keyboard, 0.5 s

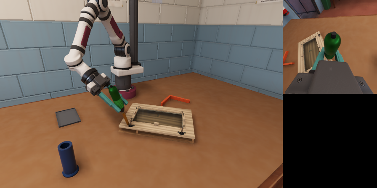R -71 279 520, 74 61 -29, -59 37 -72, 31. Camera 426, 1 40 91, 100 -2 0

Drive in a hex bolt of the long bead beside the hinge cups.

> a2 f1 s1 i1 l1 x31
